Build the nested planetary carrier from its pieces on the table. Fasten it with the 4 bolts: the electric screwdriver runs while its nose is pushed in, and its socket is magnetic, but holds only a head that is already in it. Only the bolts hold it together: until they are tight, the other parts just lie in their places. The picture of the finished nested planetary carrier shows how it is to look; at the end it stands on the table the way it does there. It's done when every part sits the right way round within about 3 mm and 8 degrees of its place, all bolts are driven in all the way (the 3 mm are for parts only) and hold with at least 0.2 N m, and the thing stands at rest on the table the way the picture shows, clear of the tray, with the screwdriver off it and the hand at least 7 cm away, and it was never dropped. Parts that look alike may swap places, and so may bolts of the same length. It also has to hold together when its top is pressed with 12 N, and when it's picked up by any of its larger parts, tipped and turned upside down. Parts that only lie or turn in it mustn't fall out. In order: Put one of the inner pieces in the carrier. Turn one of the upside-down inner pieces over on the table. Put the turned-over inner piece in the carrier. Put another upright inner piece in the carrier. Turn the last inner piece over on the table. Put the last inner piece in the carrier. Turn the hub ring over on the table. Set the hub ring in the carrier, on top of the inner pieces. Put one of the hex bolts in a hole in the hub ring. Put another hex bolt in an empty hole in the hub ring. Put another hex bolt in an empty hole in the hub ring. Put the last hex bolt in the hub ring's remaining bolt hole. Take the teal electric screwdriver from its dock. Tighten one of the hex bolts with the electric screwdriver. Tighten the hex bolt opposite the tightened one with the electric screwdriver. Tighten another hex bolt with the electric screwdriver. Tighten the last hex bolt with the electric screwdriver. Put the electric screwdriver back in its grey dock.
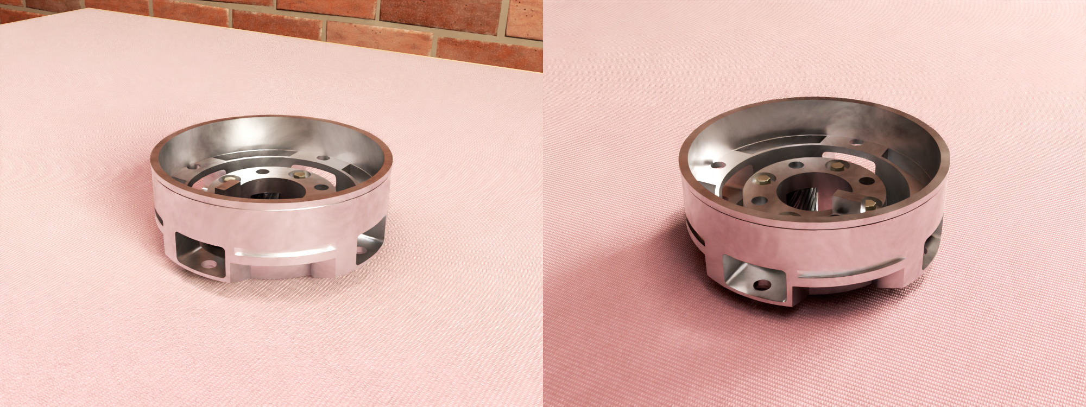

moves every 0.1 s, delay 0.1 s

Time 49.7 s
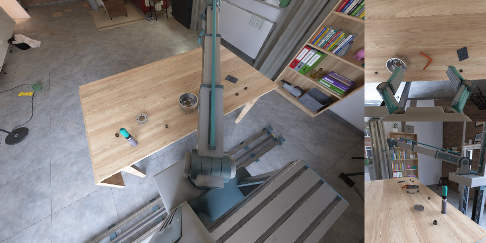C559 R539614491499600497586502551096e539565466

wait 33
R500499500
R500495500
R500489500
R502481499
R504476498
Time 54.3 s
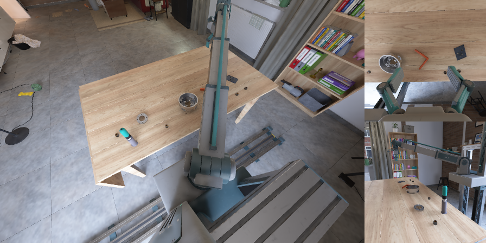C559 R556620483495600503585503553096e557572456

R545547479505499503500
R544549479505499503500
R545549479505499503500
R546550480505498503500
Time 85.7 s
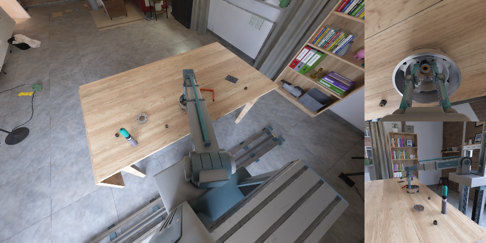C559 R506693430498600498599502516026e511635404

R500498500500511500500
R500496499
R501494496500501500500
R503494488500497500500
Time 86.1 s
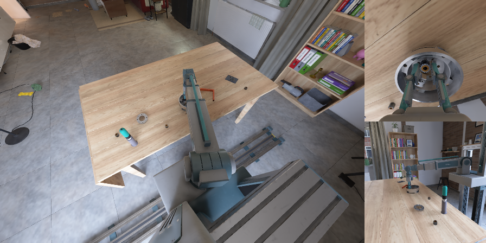C559 R506692430498600498600502505026e511634404

R505496480500492500500
R508498470500489500500
R510499465500486500500
R510500464500486500500
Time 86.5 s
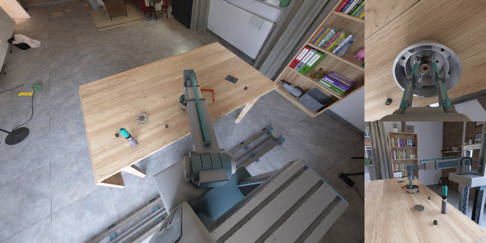C559 R507691423498600498599502513026e513633396

R509501468499487500500
R506505477499491500500
R504510486499494500500
R502515493
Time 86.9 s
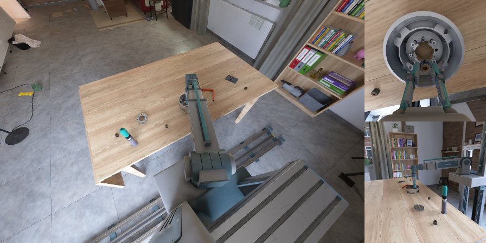C559 R510692413498600497596502526026e515634387

R501517497
R500515499
R500511500501500500514
R500505500501500500507
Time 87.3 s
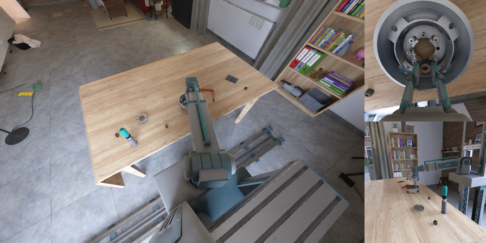C559 R510697412498600497596503528026e515638387

hold
R500501500
hold
hold
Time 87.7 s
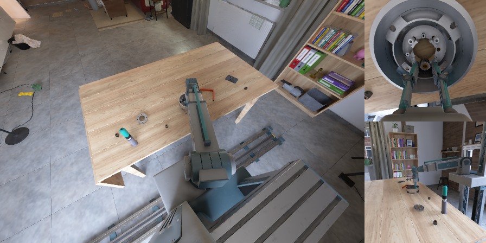C559 R510698412498600498596502528033e515639386

hold
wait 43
R500497500
R500492500
R500483500
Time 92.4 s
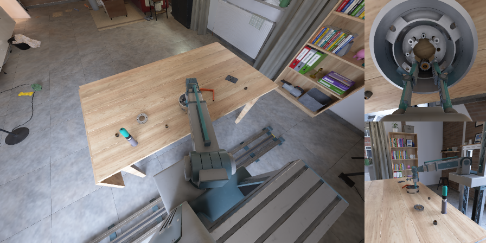C559 R510697412498600498596502528033e515638386

R500472501
R500464501
R500459500
R500463499
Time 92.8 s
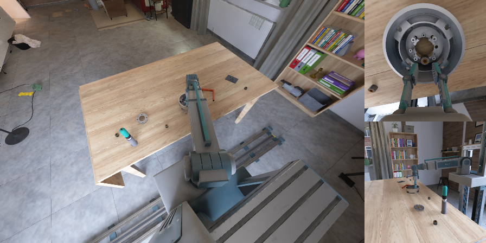C559 R510689413498600498596502528033e515632386

R500471499
R500482500
hold
hold
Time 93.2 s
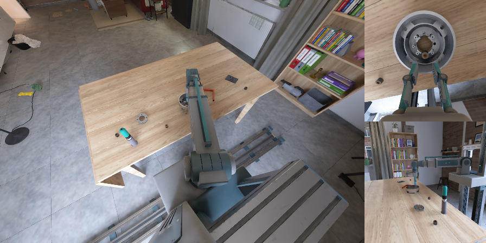C559 R510679412498600498596502528033e515624386

hold
hold
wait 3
B500506500
B500516500
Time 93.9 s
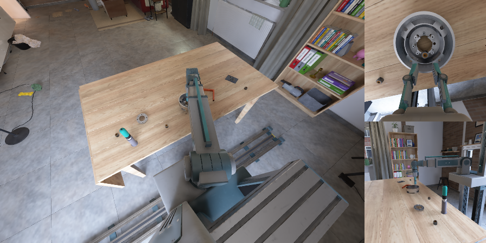C559 R510679412498600498596502528033e515623386

B500527500
B500537499
B500547499
B500554499
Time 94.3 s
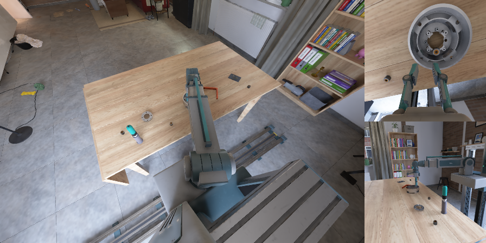C559 R509679411498600498596503529033e513623385

B500560500
B500564500
B499566499
B499566499
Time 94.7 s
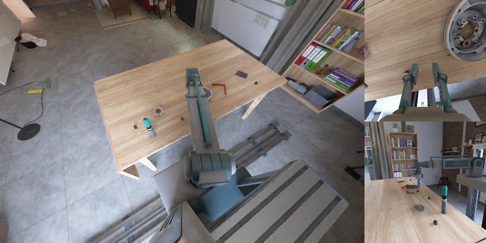C559 R506679411498600498596502529033e511623385

B500564499
B500560499
B500555499
B500547500
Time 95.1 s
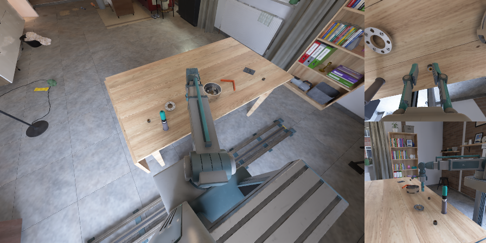C559 R507681408498600498596502529033e511625383

B500538500
B500529500
B499518499
B499507500
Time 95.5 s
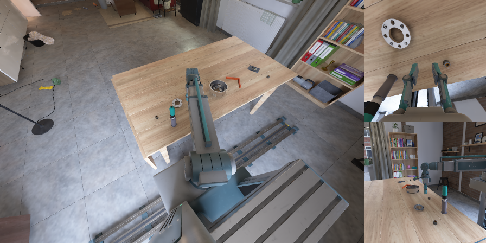C558 R509677415499600498596502529033e514621389

hold
hold
hold
hold
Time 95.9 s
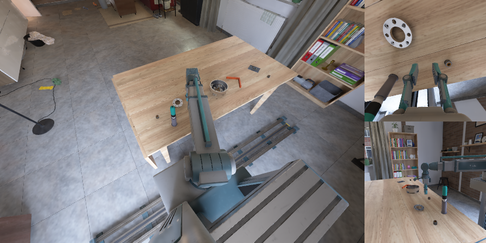C559 R509678415498600498596502529033e513622389

hold
hold
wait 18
R500498500
R500493500
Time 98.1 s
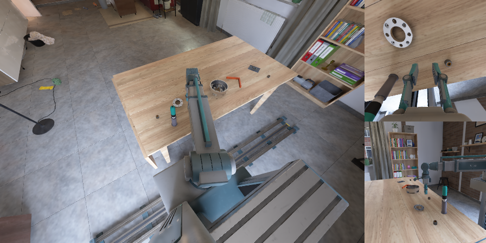C559 R511679413498600498596502528033e515623387

R499486500
R499476500500501500500
R500473499500503499505
R503477499500506499500
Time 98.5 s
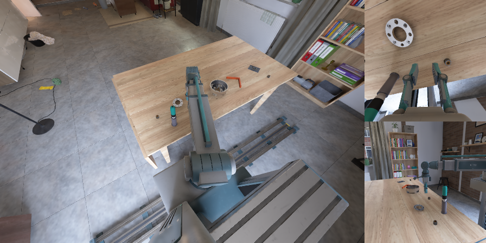C559 R510674413498600498596502527033e515618386

R506486499501509498500
R509497500501514497500
R512505499502518496503
R514510498503521495500
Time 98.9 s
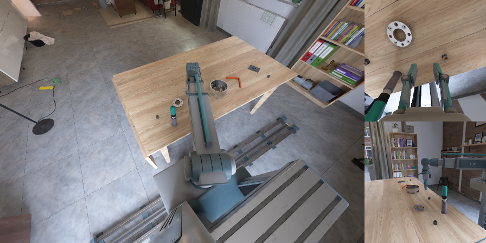C559 R512670413501600499599500517041e515616386

R515512498503522495503
R516513497504523495500
R516513498504524495503
R515514498504524495500
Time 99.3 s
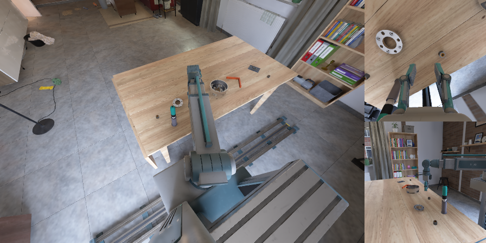C559 R517674413506600502600494492046e517619384

R515513498505524495503
R515514498505524495500
R515514498505523495500
R515514498506523495503
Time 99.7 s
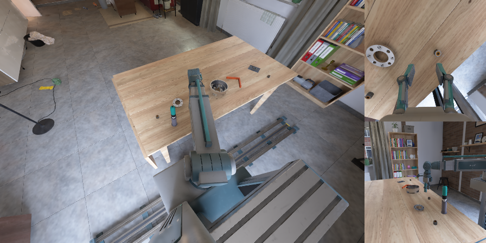C559 R523678412512599504593490465051e518623382

R514514498506523495506
R514514498507523496500
R514513498507523496503
R515513497507523496500
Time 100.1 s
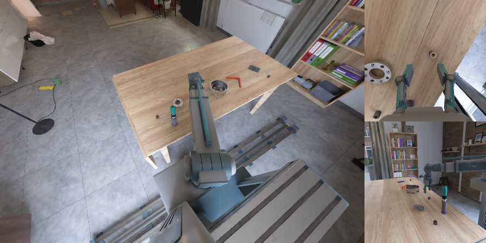C559 R528683412519598507581489442059e518628380

R515513497508523496503
R515513497508523496500
R515512498509523496500
R515512498509523497503
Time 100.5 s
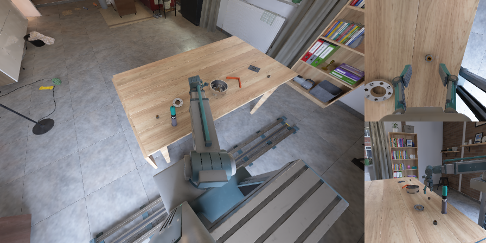C559 R534687411525596510563491423064e519632378

R514512498509521497505
R513511497508519497500
R511513498507516497500
R508518498505513498500
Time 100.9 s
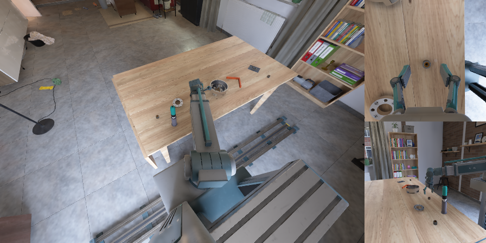C559 R539690410531594512543497410069e520636377

R506521499504509499500
R503521500
R501516500501502500504
hold
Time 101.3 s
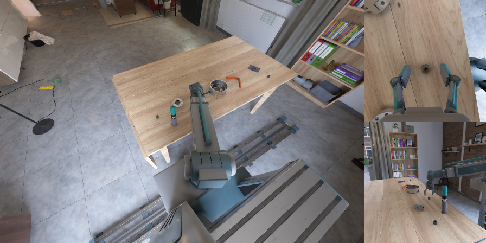C559 R541696410533593513534501406069e521641376

R500505500
hold
R500500500500500500504
R500500500500500500504
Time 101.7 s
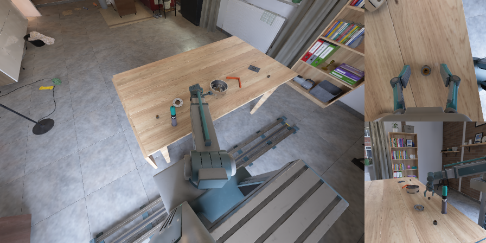C559 R541698410533593513534501406069e521642377

hold
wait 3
R500500500500500500503
R500500500500500500503
R500500500500500500503
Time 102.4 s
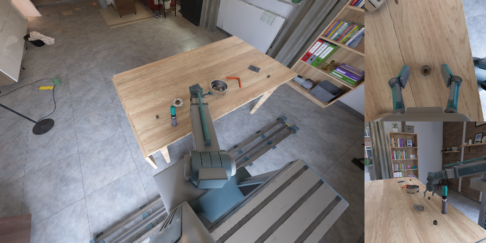C559 R541698410534593513534501406073e521642377

R500500500500500500497
hold
hold
hold
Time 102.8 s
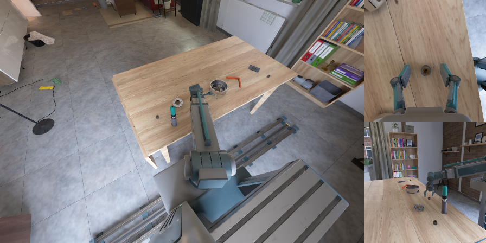C559 R541698410534593513534501406070e521642377

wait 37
R500500500500500500497
R499500500501500499500
R499499500501500497488
R497499499502500494500
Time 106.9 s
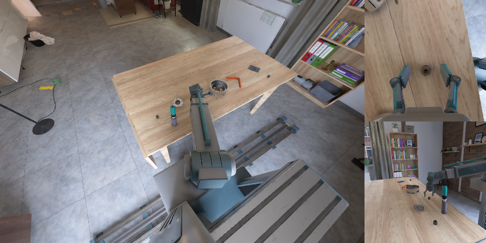C559 R541698410534593513534501406064e520642376

R496499498503500491491
R494499497504500488500
R493500497504500487494
R494504498504500489500
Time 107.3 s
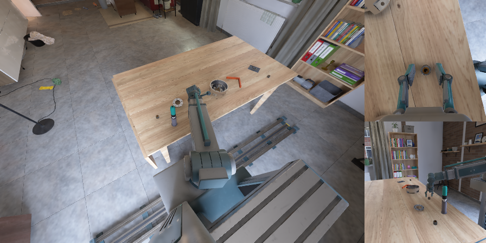C559 R539698409543589516534501406045e514645374

R496511499503500492500
R498515499502500495497
R499516499
R500512500
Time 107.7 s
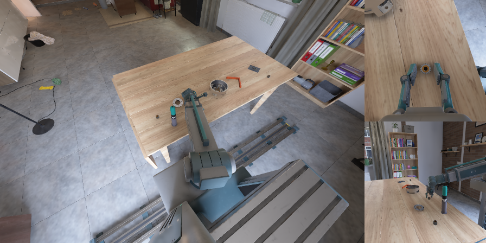C559 R538701409551584519534501406040e510650373

hold
hold
R500501500500500500475
hold
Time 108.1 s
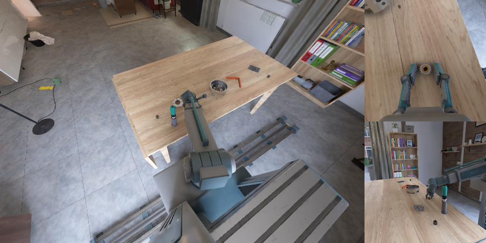C559 R538703409552584519534501406037e510651373

hold
hold
hold
hold
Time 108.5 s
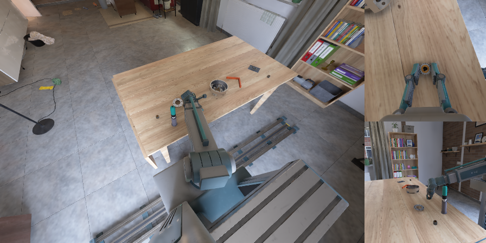C559 R538703409552584519534501406026e510651373

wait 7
R500499500499500501500
R501498500499500503500
R501497500498500505500
R502496501497500509500
